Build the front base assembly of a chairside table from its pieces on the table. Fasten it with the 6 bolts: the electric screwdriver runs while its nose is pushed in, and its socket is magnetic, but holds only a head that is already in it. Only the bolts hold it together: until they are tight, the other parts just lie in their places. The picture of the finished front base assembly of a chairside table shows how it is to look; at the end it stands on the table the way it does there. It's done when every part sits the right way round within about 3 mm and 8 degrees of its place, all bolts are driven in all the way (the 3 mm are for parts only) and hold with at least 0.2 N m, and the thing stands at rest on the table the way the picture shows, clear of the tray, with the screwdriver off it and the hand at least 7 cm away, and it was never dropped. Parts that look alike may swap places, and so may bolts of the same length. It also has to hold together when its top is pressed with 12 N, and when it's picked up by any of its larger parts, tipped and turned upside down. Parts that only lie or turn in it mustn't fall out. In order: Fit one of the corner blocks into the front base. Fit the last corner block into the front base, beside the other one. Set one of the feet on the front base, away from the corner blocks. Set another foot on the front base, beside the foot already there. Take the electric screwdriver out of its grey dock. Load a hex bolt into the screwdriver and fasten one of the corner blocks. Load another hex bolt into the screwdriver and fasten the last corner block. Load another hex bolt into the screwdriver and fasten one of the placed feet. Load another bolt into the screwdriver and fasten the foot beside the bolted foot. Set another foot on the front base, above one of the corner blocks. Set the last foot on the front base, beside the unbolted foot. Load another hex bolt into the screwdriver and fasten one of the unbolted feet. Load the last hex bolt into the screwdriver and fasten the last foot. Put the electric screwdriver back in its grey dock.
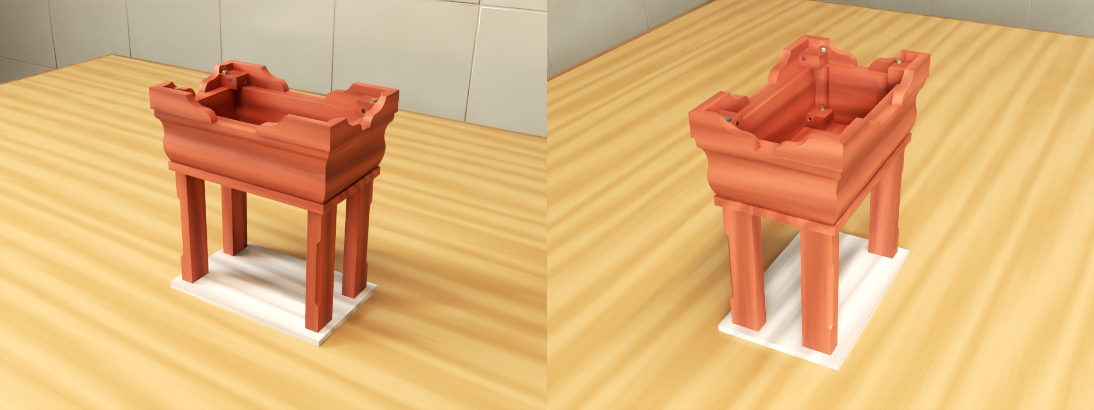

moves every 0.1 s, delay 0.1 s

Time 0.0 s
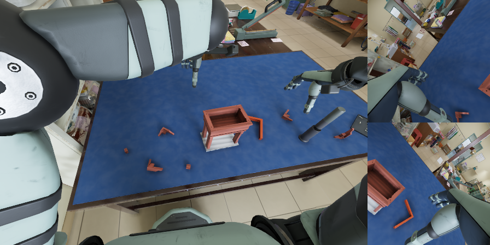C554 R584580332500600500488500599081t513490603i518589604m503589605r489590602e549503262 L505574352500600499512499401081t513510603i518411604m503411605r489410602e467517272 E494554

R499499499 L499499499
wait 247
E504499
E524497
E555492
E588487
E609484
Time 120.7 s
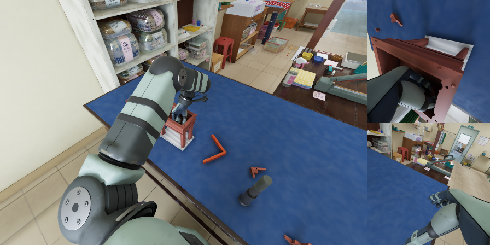C548 R671591244460586531562500578081t513490603i518589604m503589605r489590602e610544191 L494634364504568427567444451007t512475605i513447606m506464562r492466555e488548330 E539548

L499500499498500496500
L498500500496500494500
L498500500494500493500
L498499500493500492500t500499500i500501500
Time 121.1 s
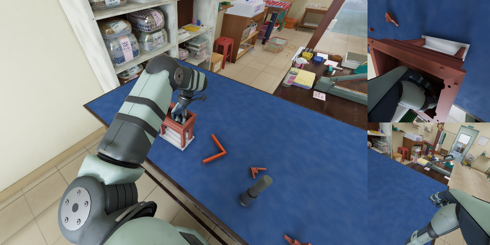C548 R671591244460586531562500578081t513490603i518589604m503589605r489590602e610544191 L494634364508565424563437454007t512475605i513447606m506464562r492466555e486548331 E539548

L498498500493500491500t500499500i500501500
L498498499494500492500t500501500i500499500
L498499499496500494500
L499499500498500496500t500502500i500499500
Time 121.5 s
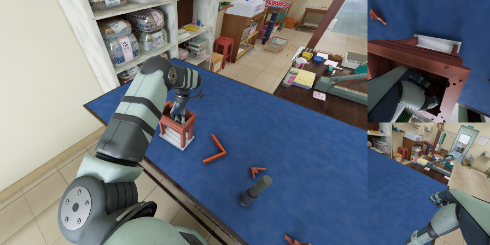C548 R671591244460586531562500578081t513490603i518589604m503589605r489590602e610544191 L494633364515556418555426460008t512475605i513446606m506463562r492466555e482550333 E539548

Lt500502500i500499500
Lt500503500i500498500
hold
L498498499t501504500
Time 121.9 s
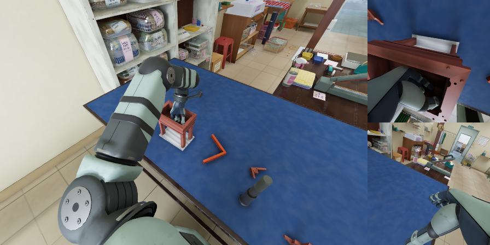C548 R671591244460586531562500578081t513490603i518589604m503589605r489590602e610544191 L494633364517554418553425461010t512476605i513444606m506463562r492466555e480550334 E539548

L497495501
L496491504
L494488508t500501500
L493488509t500498500
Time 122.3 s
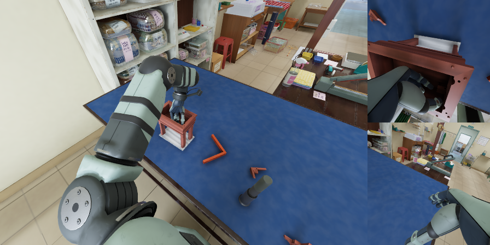C548 R671591244460586531562500578081t513490603i518589604m503589605r489590602e610544191 L493630365517554418553425461014t513480605i513443606m506463562r492466555e481550334 E539548

L492488509i500500499
L494491507
L497496503r500500501
L498499500
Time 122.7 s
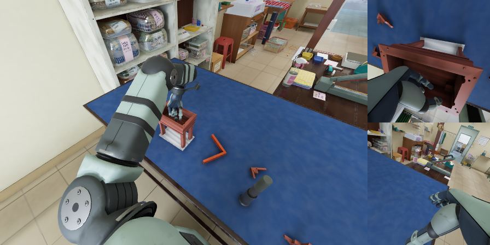C548 R671591244460586531562500578081t513490603i518589604m503589605r489590602e610544191 L491626369517555418553425461012t513478605i513444605m506463562r492466555e482550333 E539548

hold
Li500501500
Le500499499
hold
hold
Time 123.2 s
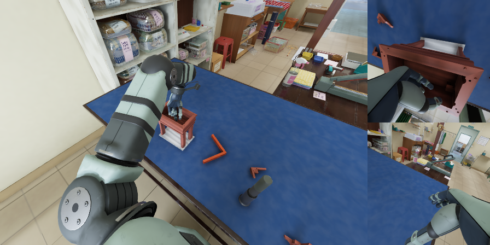C548 R671591244460586531562501578081t513490603i518589604m503589605r489590602e610544191 L491625369517554418553425461011t513478605i513444605m506463562r492466556e482549333 E539548

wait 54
Li500499500
L499500499500499501500t500496500i500503500
L499501499502498503500t500495500i500504500
L500502499504496506500t500495500
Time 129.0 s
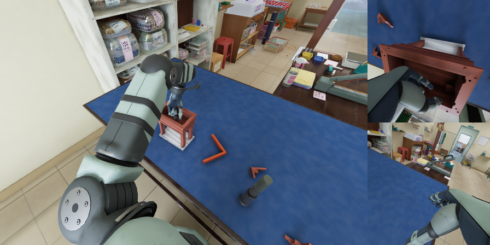C548 R671591244460586531562500578081t513490603i518589604m503589605r489590602e610544191 L491625369517555418554425461010t513477605i513445605m506463562r492466556e482549333 E539548

L501502499505495509500t499495500i500504500
L502502498506494511500t499495500i500504500
L502502498507493512500t500496500i501504500
L502502498507492512500t501496499i501503499
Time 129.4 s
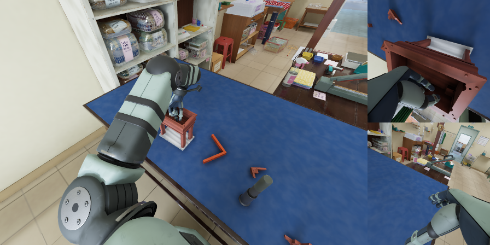C548 R671591244460586531562500578081t513490603i518589604m503589605r489590602e610544191 L492627369515562423566436460002t512471605i513450605m506463562r492466556e486548331 E539548

L502502498507493512500t501490497i501509497m500500499r500500498
L502502498507493512500t501484494i502515494m500500497
L501503499506493511500t502484493i503515494r500500497
L501502499505494510500m500500497
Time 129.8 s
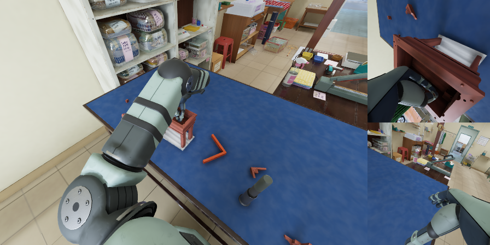C548 R671591244460586531562500578081t513490603i518589604m503589605r489590602e610544191 L493628369510573432580454463000t513464603i514456604m506463561r492466554e493550329 E539548

L501502498505495510500t502488495i502511495m500500497r500500498
L501502498505495509500t500505502i499497502m500501503r500500503
L501502499505495508500m500500505
L500501499505495508500
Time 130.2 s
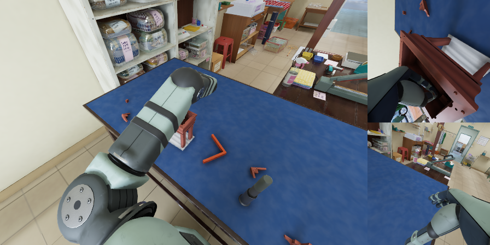C548 R671591244460586531562500578081t513490603i518589604m503589605r489590602e610544191 L494629369505579439589469467000t513464603i514455605m506464558r492466553e499554326 E539548

L500501498504496507500i500499500
L500501498503496506500t500501500
L500502499503496506500
L500502499503497505500
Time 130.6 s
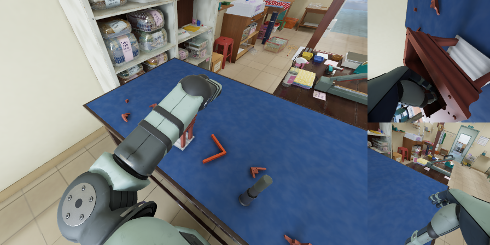C548 R671591244460586531562500578081t513490603i518589604m503589605r489590602e610544191 L495630369500583444594482472000t513468605i514453606m506463563r492466556e504558325 E539548

L500503499502498504500
L501505498501499503500
L501507497501499501500
L501507497
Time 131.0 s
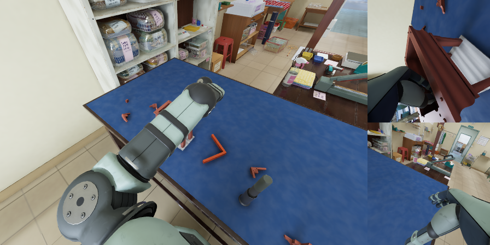C548 R671591244460586531562500578081t513490603i518589604m503589605r489590602e610544191 L496632368496584446596489475000t513468605i514453606m506463563r492466556e507562323 E539548

L501506497
L500504498
hold
hold
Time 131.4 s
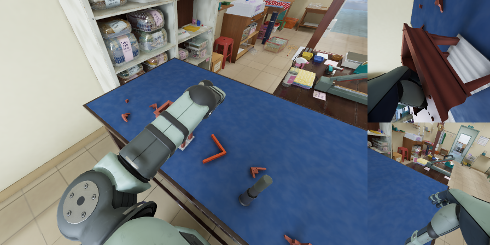C548 R671591244460586531562500578081t513490603i518589604m503589605r489590602e610544191 L497634368496585447596489476000t513468605i514453606m506463563r492466556e507563323 E539548

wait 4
L498499498
hold
hold
L498500499
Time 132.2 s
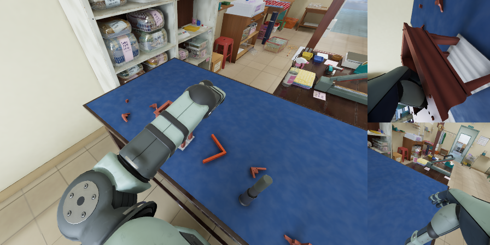C548 R671591244460586531562500578081t513490603i518589604m503589605r489590602e610544191 L496634367496585447596489476000t513468605i514453606m506463563r492466556e507563323 E539548

hold
L498500498
hold
L497499498
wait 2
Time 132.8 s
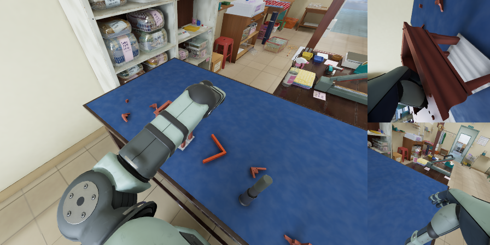C548 R671591244460586531562500578081t513490603i518589604m503589605r489590602e610544191 L496634367496585447596489476000t513468605i514453606m506463563r492466556e507562323 E539548

L498500499
L498500498
hold
hold
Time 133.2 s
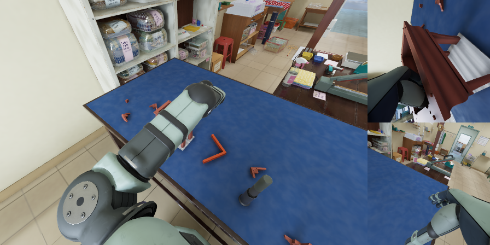C548 R671591244460586531562500578081t513490603i518589604m503589605r489590602e610544191 L496634366496585447596489476000t513468605i514453606m506463563r492466556e507562323 E539548

L497500499
hold
L498500498
L498500498
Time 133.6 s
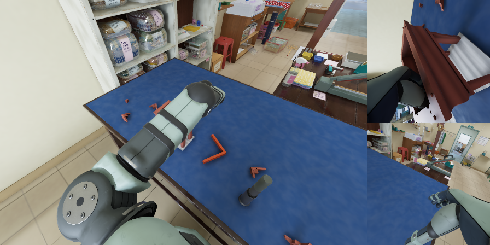C548 R671591244460586531562500578081t513490603i518589604m503589605r489590602e610544191 L496634366496585447596489476000t513468605i514453606m506463563r492466556e507561324 E539548

hold
hold
L497500498
hold
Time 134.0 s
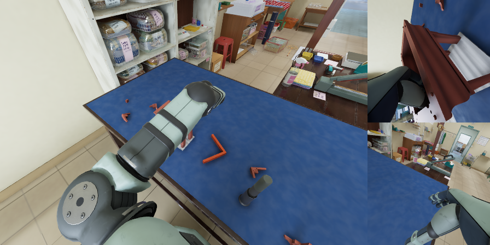C548 R671591244460586531562500578081t513490603i518589604m503589605r489590602e610544191 L496634366496585447596489476000t513468605i514453606m506463563r492466556e506561324 E539548

hold
hold
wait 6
L499499500
L499497502
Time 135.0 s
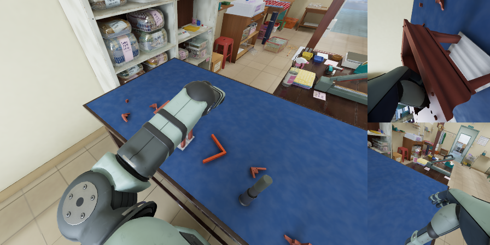C548 R671591244460586531562500578081t513490603i518589604m503589605r489590602e610544191 L495634366496585447596489476000t513469605i514453606m506463563r492466556e506561324 E539548

L499495504
L497491505499501499500
L496490505499502498500
L496493503498502495500
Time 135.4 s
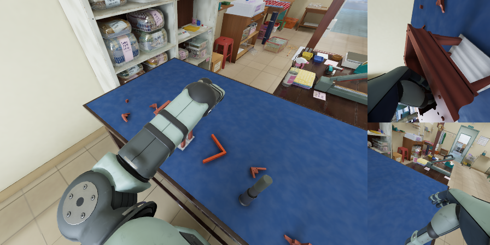C548 R671591244460586531562500578081t513490603i518589604m503589605r489590602e610544191 L495631368496584446596488475000t513469605i514453606m506463563r492466556e507561323 E539548

L496496501496504493500
L495498500495505491500
L495498500495506490500
L496498501494506489500
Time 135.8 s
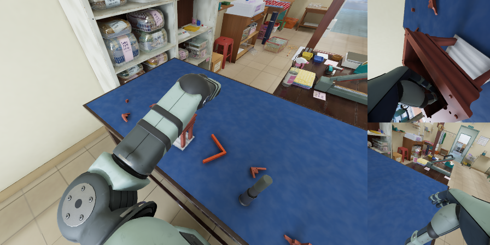C548 R671591244460586531562500578081t513490603i518589604m503589605r489590602e610544191 L494630369502581441592476470000t513469605i514453606m506463563r492466556e503557325 E539548

L496497500493507488500
L495497500493508487500
L495497500493508487500
L495497500493507487500
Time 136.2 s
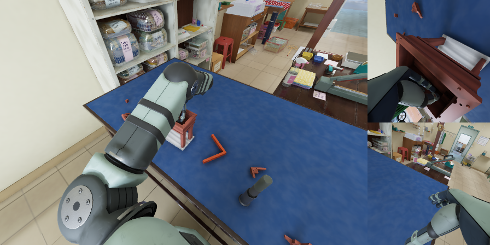C548 R671591244460586531562500578081t513490603i518589604m503589605r489590602e610544191 L493628369509573433582456463000t513469605i514453606m506463563r492466556e495551328 E539548

L495496501493507487500
L495497501492508486500
L495497501493508487500
L495497501494507488500
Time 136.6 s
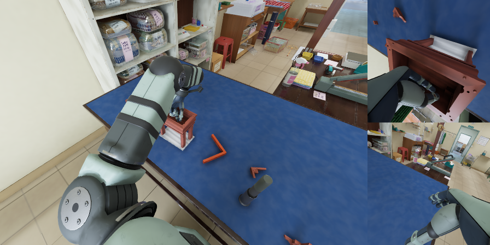C548 R671591244460586531562500578081t513490603i518589604m503589605r489590602e610544191 L492627369515563423566436461000t513469605i514453606m506463563r492466556e487548331 E539548

L496497500495505490500
L497498500496504493500
L498499500497503495500
hold
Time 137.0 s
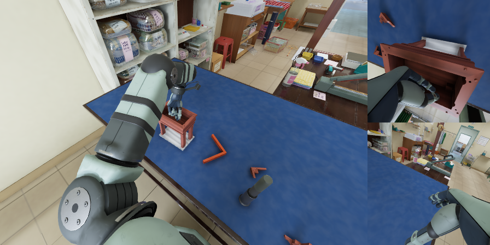C548 R671591244460586531562500578081t513490603i518589604m503589605r489590602e610544191 L491625369516555418554426461000t513469605i514453606m506463563r492466556e482548333 E539548

hold
hold
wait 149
L498498500
L496494502
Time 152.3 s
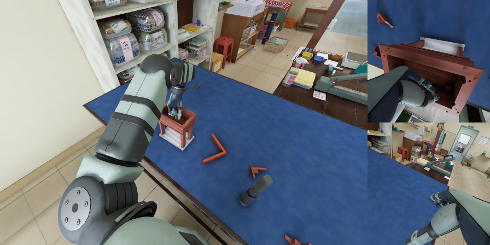C548 R671591244460586531562500578081t513490603i518589604m503589605r489590602e610544191 L491625369517554418553425461000t513469605i514453606m506463563r492466556e482549333 E539548

L494489504501501500500t500502500i500498500
L492484508503504500500t500505500i499495500
L488481512505507500500t500509500i499491500
L484481517509512501500t500511500i499489500
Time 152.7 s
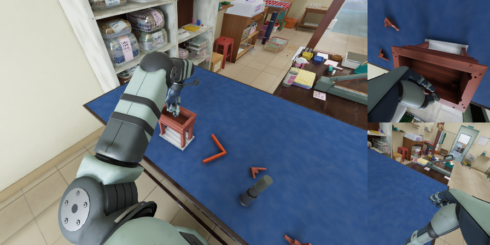C548 R671591244460586531562500578081t513490603i518589604m503589605r489590602e610544191 L488620372513557419551426457002t513472605i513450606m506463563r492466556e482547332 E539548

L481484521512516502500t500511500i500490500
L480487522514519502500t500507500i500493500
L480490521514521503500
L481493520514521504500
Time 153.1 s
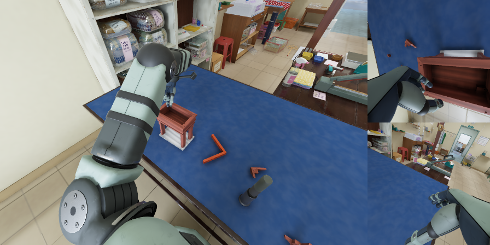C548 R671591244460586531562500578081t513490603i518589604m503589605r489590602e610544191 L479614382492571430539438432019t513483605i513439606m506463563r492466556e482541329 E539548

L481496520515521504500
L480498520515521505500
L480499520514521506500
L480501520514521506500
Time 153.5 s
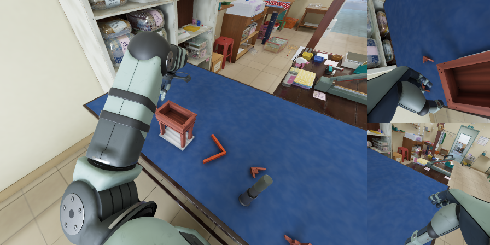C548 R671591244460586531562500578081t513490603i518589604m503589605r489590602e610544191 L470613392467582454517457411020t513483605i513438606m506463563r492466556e480535325 E539548

L480502520515521507500
L479502520515521508500
L478502520515520509500
L478504521515519509500
